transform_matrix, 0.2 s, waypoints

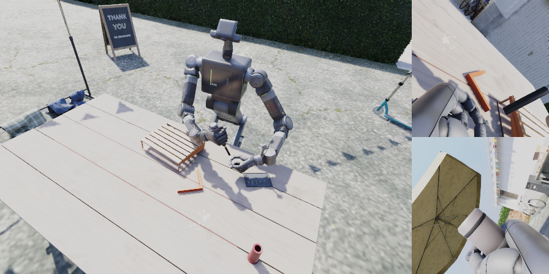R 488 217 313, -42 75 52, 90 40 14, 0, tips 36 64 103, 19 35 72, 5 34 73, -9 29 69, -21 28 68. L 472 238 91, -8 -99 -13, -97 4 22, 0, tips 18 -41 105, 19 -54 107, 7 -45 63, -10 -43 56, -22 -42 51. Base. Camera 1292 431 948, -70 -29 -65, -42 90 5
right matrix: 0.101 0.903 -0.418 0.488 -0.527 0.405 0.748 0.217 0.844 0.145 0.516 0.313; gripper: 0.000; thumb: 0.036 0.064 0.103; index: 0.019 0.035 0.072; middle: 0.005 0.034 0.073; ring: -0.009 0.029 0.069; little: -0.021 0.028 0.068
left matrix: 0.215 -0.974 -0.075 0.472 -0.144 0.045 -0.989 0.238 0.966 0.223 -0.130 0.091; gripper: 0.000; thumb: 0.018 -0.041 0.105; index: 0.019 -0.054 0.107; middle: 0.007 -0.045 0.063; ring: -0.010 -0.043 0.056; little: -0.022 -0.042 0.051
base: 0.000 0.000 0.000

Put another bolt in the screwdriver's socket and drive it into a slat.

right matrix: 0.099 0.902 -0.419 0.487 -0.522 0.406 0.750 0.218 0.847 0.144 0.511 0.314; thumb: 0.034 0.074 0.096; index: 0.021 0.045 0.055; middle: 0.006 0.041 0.052; ring: -0.010 0.043 0.051; little: -0.021 0.040 0.049
left thumb: 0.018 -0.045 0.103; index: 0.020 -0.049 0.104; little: -0.021 -0.041 0.052
